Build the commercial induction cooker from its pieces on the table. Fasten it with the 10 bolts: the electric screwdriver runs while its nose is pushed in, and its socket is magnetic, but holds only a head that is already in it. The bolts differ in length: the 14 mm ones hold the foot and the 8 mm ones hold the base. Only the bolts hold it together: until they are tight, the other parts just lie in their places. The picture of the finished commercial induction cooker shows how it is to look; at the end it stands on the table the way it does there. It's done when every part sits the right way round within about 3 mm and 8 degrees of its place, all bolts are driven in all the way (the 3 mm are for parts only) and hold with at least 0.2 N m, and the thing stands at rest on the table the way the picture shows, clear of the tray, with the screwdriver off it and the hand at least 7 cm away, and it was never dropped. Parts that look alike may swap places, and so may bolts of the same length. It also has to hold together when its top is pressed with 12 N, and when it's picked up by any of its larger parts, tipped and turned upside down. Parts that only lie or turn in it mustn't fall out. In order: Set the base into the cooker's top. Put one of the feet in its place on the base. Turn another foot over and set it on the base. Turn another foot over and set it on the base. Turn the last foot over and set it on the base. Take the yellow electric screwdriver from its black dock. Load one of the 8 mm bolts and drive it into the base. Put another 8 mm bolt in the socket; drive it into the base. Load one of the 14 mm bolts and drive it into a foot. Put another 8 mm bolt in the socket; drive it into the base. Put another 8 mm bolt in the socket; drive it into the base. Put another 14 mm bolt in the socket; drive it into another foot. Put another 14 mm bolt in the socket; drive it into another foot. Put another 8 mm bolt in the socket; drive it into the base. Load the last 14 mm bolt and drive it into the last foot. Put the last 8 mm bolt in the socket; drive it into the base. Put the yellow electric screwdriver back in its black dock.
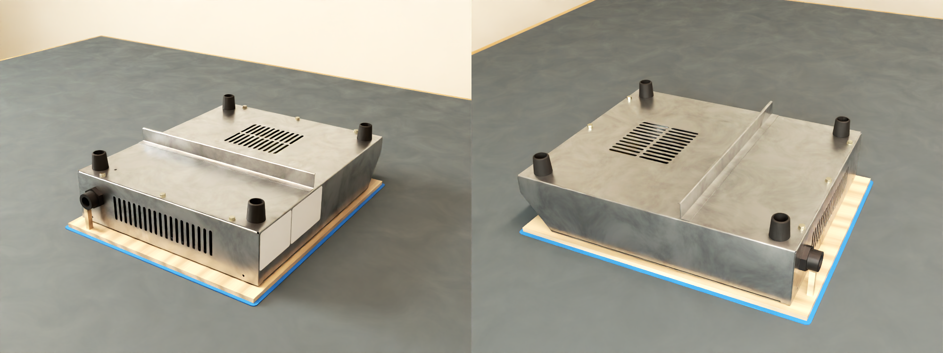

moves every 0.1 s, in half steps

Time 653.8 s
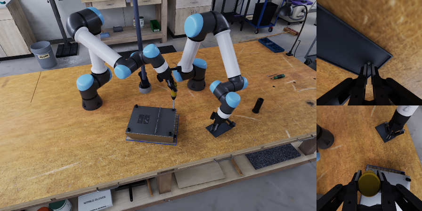C543 R522685487547588503505501400036 L584745455481598509459501409008

hold
hold
R500508500
hold
hold
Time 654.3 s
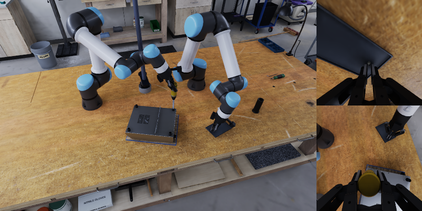C543 R523685487547588503506501400036 L584745455481598509459501409008

hold
hold
hold
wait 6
L500502500500500500492
R498504501
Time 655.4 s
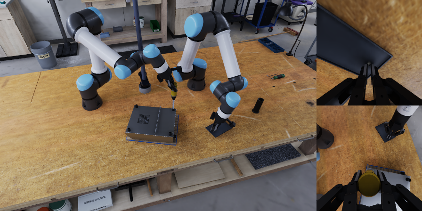C543 R522685487547588503505501400036 L584745455481598509459501409002

R498500501
R500492500
R500484500
R500474500
R498470501 L498502501500500500508
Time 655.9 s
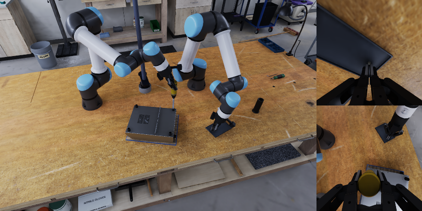C543 R522681487547588503505501400036 L584745455482598509459501409002

R500480500 L498500501
R500488500 L500498500
R500494500 L500498500
L500498500
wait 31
L500498500
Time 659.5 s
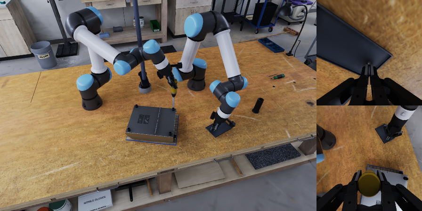C543 R522679487547588503505501400036 L584745455482598509459501409003

L500492500
L499484498499498498500
L498472497499492496500
L495456496498482490500
L489442495497472482500
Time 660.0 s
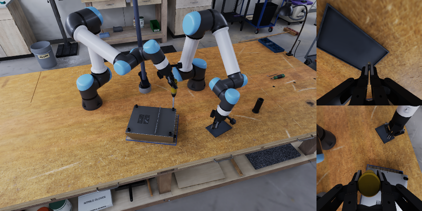C543 R522679487547588503505501400036 L583738454485599507466501406003

L487436495496464476500
L485434493496458473500
L483436493497456471500
L483444493501456470500
L483448493503454469500
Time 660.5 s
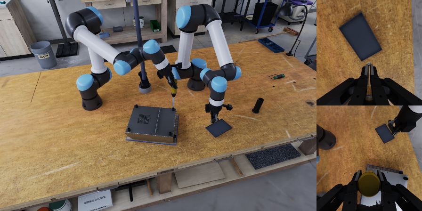C543 R522679487547588503505501400036 L579721452509600502505501400003

L483452493507454471500
L483456493509454472500
L484462494512454472500
R500496497 L481466494512454472500
R505494489 L481470494516454474500
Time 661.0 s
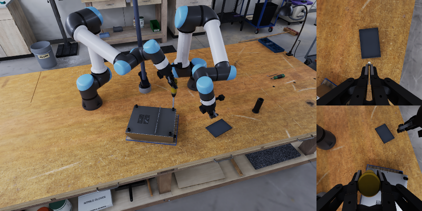C543 R523679487547588503505501400036 L574709450532593517547500412003

R513492476 L481472494519454475500
R524486461 L482478495521454478500
R534480444 L481482497523454481500
R541474430 L481488497526452482500
R544474423 L479492495527452483500
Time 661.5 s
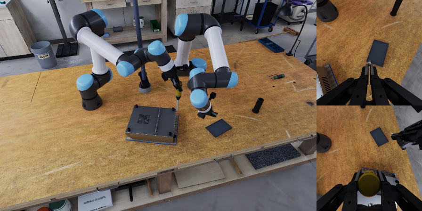C543 R530675474546589503505501400036 L569703449537580548580500439003

R545472422 L479496495530454487500
R544474420 L479500495531452488500
R542476427 L478504493530452491500
R537482435 L478508493533452494500
R529488448 L478512493532450497500
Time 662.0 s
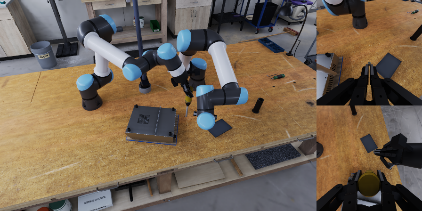C543 R541669454546589503505501400036 L563702448518560578598500478003

R518498466 L479516495533450499500
R509500484 L478520493533452502500
R504502495 L478526493532452504500
R502500499 L477528492530450508500
L476532490530450511500
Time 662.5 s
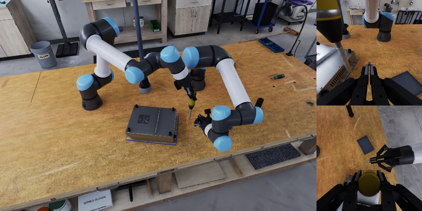C543 R544669449547588503505501400036 L557708446480535591598500522003

L479536490529452514500
L479540490528450515500
L477544492526450516500
L475546493521454517500
L476544497518462515500
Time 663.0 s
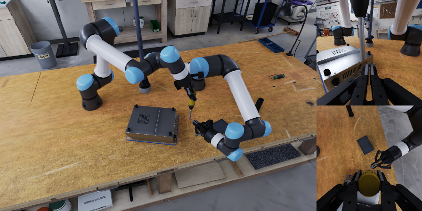C543 R544669449547588503505501400036 L550718445441508580580500560003

L476530504512472511500
L480518509507482507500
L484506511502490503500
L487502509
L492500506
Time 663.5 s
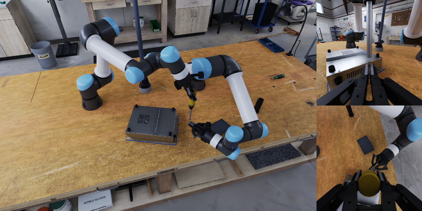C543 R544669449547588503505501400036 L544722447429499571571500571003

hold
hold
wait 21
R499500498
R498504497
R498508497
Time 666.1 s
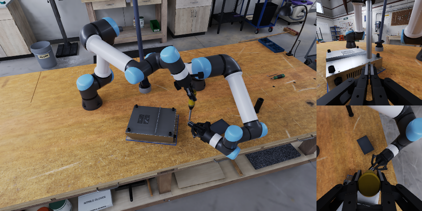C543 R544670448547588503505501400036 L544722447429499571571500571003

R498510497
R498510497 L500498500
R499506498
R498504501
R497504502 L500502500
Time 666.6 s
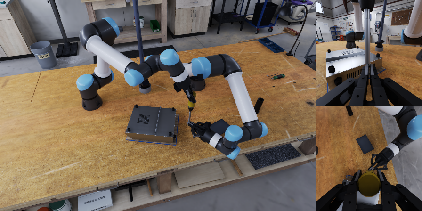C543 R544672448547588503505501400036 L544722447429500571571500571002

R497504502 L500500500
R498504501
hold
R498504501
hold
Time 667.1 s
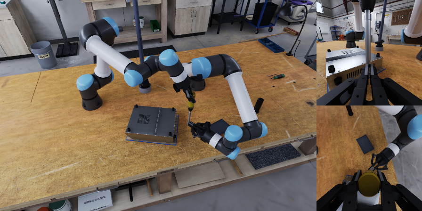C543 R543673448548588503505501400036 L544723447429500571571500571003

hold
L500496500500500500506
hold
hold
hold
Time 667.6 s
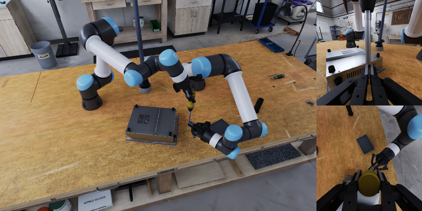C543 R543673448548588503505501400036 L544722447429500571571500571002

L500498500501500502490
hold
hold
hold
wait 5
R502502503
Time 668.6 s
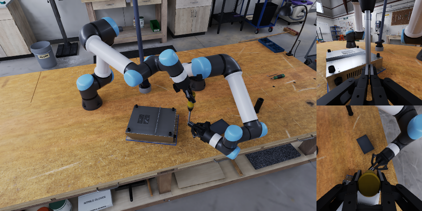C543 R543673448547588503505501400036 L544723447429500571571500571001

hold
R501504504
R498506501 L500500500
R500510500
R500510500
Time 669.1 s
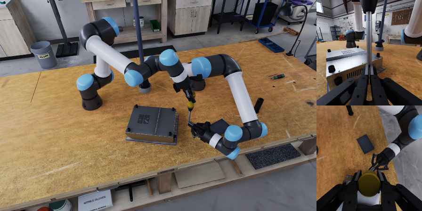C543 R543673449547588503505501400036 L544723447429500571571500571001

R500508500
hold
R502508499
R502506499
R502500499
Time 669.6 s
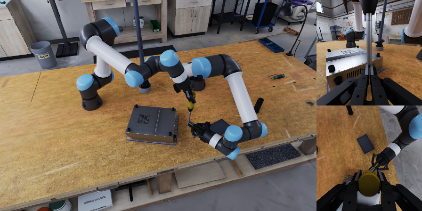C543 R543674449547588503505501400036 L544723447429500571571500571001

R501496502 L501496502
hold
R500502500
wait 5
R498502501
hold
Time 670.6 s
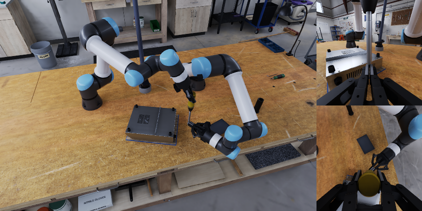C543 R543673449547588503505501400036 L544723447429500571571500571001

R497504502
R498508501
R500510500
R502512499
R502510499
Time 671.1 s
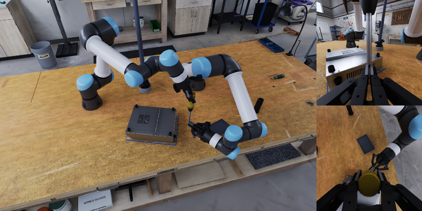C543 R543674449547588503505501400036 L544723447429500571571500571001

R503508498
R502502499
R500496500 L500496500
R500496500
hold
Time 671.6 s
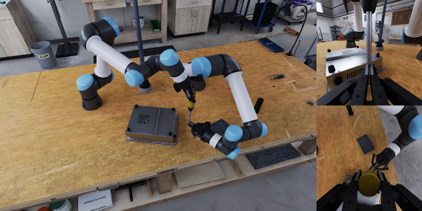C543 R544673449547588503505501400036 L544723447429500571571500571001

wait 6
R500500500
R500496500
R500490500
R500484500
R500480500
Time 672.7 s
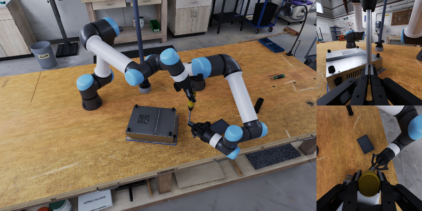C543 R544671449547588503505501400036 L544722447429499571571500571001

R500482500 L500500500500500500508
R500486500
hold
R500496500
hold
hold
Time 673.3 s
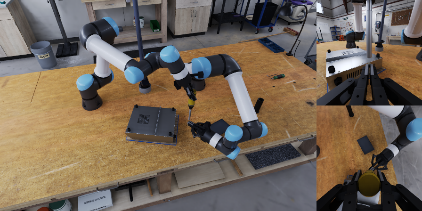C543 R544669449547588503505501400036 L544722447429499571571500571003

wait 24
R499500498
R500502497
R499508496
R499510496
R498510497
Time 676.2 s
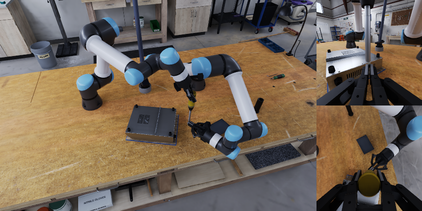C543 R544671448547588503505501400036 L544722447429499571571500571003

R499506498
R498504501
R498504501
R498502501
R498502501
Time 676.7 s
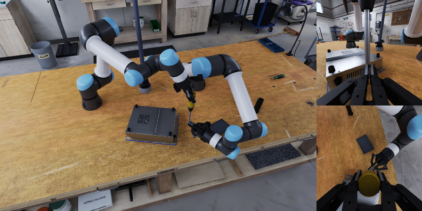C543 R543672448547588503505501400036 L544723447429500571571500571003

R497502502
hold
R498502501
L500498500500500500506
R498502501
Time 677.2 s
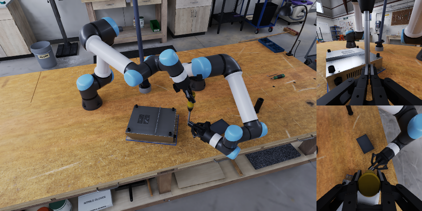C543 R543673448547588503505501400036 L544723447429500571571500571002

hold
L500500500
L500500500501500502490
hold
hold
hold
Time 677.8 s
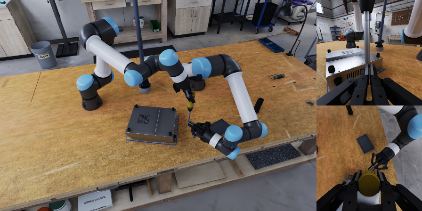C543 R543673448547588503505501400036 L544723447429499571571500571002

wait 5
R502500503
R505498504
R504500502
R500504500
R498506501 L500498500
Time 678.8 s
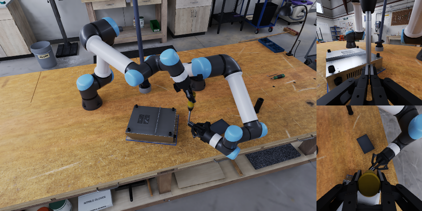C543 R543673449547588503505501400036 L544723447429499571571500571002

R498508501
R500508500
R502508499
R502508499
hold
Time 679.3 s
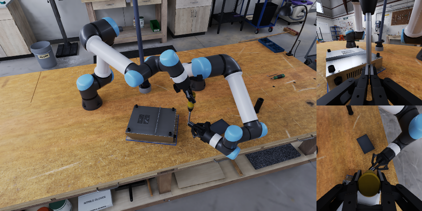C543 R543674449547588503505501400036 L544723447429500571571500571001

R500502500
R501496502
R500496500
R500498500
hold
